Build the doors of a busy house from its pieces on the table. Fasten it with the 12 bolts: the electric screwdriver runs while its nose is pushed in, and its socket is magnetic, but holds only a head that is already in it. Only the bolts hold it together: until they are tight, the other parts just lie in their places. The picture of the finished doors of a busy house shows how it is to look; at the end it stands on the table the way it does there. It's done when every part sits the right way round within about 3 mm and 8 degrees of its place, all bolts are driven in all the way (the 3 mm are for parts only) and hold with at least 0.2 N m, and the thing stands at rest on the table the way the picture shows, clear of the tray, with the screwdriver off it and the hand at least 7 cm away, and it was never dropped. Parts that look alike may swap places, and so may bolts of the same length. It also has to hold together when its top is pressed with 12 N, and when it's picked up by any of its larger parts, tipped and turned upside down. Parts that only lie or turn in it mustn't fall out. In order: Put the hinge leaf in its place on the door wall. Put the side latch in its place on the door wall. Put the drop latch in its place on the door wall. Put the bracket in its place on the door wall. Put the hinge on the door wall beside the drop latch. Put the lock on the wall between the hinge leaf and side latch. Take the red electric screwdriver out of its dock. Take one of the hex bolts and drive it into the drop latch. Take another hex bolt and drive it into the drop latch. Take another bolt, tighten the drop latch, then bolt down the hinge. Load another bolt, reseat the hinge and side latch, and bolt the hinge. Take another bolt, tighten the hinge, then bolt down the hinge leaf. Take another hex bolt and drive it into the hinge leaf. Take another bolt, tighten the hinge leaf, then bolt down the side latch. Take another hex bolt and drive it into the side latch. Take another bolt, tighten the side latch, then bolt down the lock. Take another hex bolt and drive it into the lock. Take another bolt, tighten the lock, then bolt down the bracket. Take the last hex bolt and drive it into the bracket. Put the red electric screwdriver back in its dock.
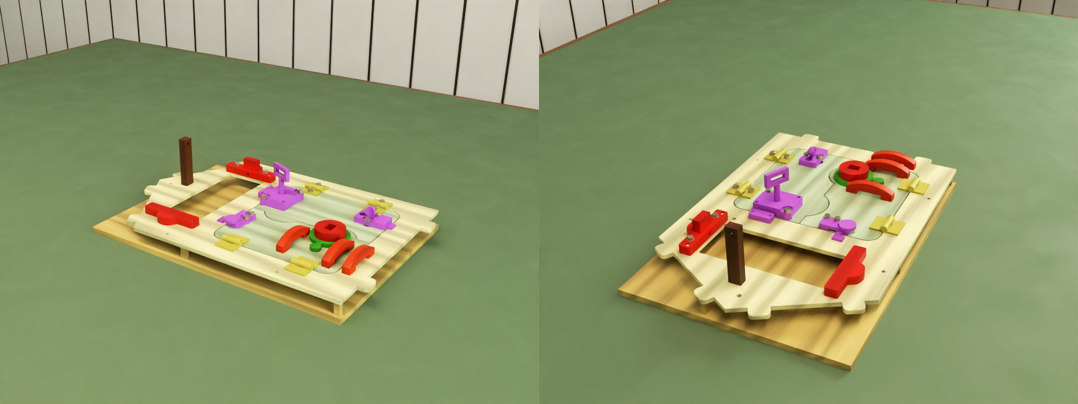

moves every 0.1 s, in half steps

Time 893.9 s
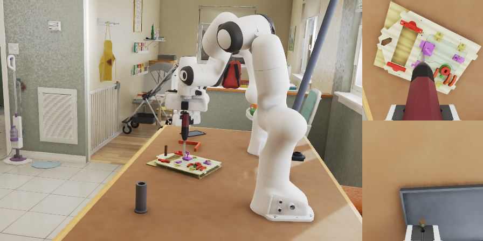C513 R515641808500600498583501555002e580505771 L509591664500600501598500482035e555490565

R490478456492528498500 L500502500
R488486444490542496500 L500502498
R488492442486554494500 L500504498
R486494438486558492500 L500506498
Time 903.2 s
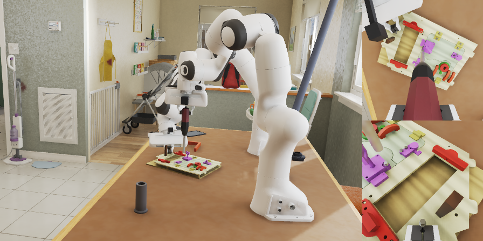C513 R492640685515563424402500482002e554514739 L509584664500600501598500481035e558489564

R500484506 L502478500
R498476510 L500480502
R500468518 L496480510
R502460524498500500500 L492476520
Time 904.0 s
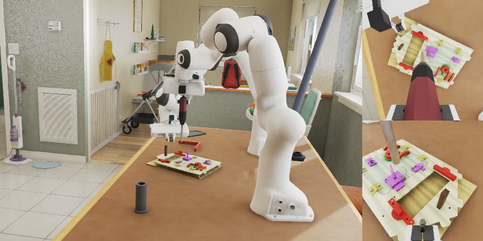C513 R494625694516546413402500482002e560508746 L505572675500600501598500482035e551492568

R514466530460500492500 L476444574
R512472526466498494500 L476448572
R510478524472498494500 L480458564
R508482518478500496500 L486468556
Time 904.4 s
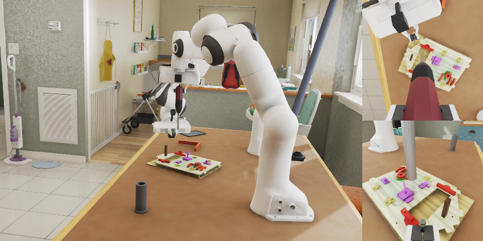C513 R496619699518523404402500482002e560512754 L500561690500600500598500482035e542501578

R506486514482500496500 L490480550
R506488512486500498500 L492488544
R504492508488500498500 L494494536
R502492504492500498500 L496498528
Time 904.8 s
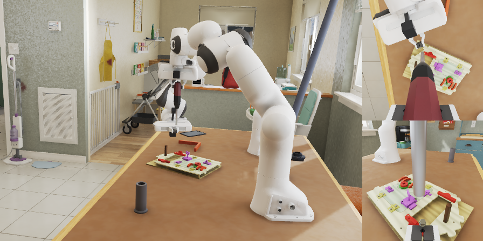C513 R497616702518512402402500482002e560514758 L498559700500600501598500482035e540507587

R502496502 L498500520
L498498514
L498496508
hold
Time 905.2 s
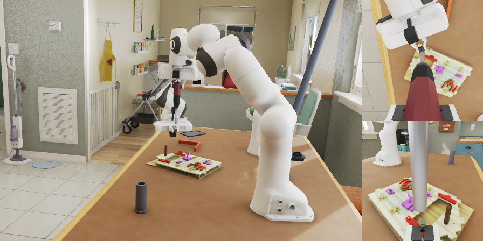C513 R498616702518510402402500482002e560514758 L498559703500600501598500482035e539510590

hold
hold
hold
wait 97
L500502498
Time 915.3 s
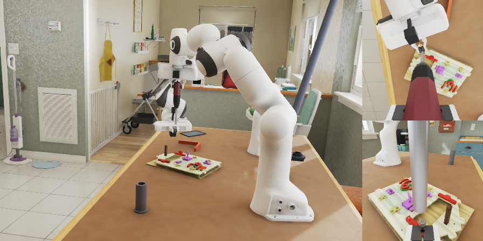C513 R498616702518510402402500482002e560514758 L498559703500600501598500481035e539510590

L500510494
L498514492
L500514494
L500510498
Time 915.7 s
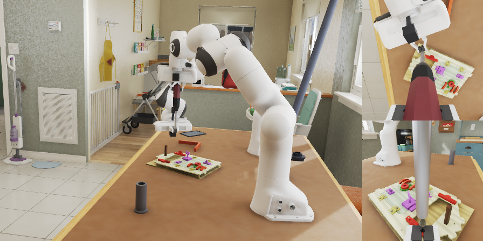C513 R498616702518510402402500482002e560514758 L497562702500600501598500481035e539509589

L500506500
L498504502
L500504502
L500504500
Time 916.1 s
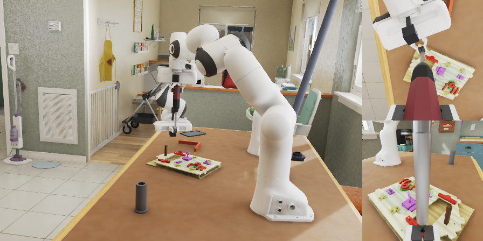C513 R498616702518510402402500482002e560514758 L497564702500600501598500482035e538510589

L500502500
L500500500
L500502500
L500504498
L500506498
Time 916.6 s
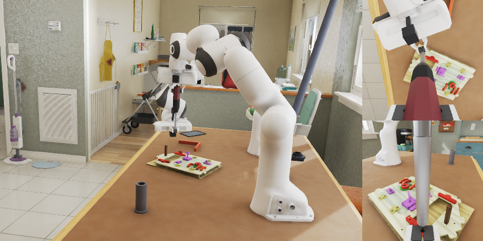C513 R498616702518511402402500482002e560514758 L497564702500600501598500481035e538510588

L500506498
L502508500
R500496500 L502508500
L502510500
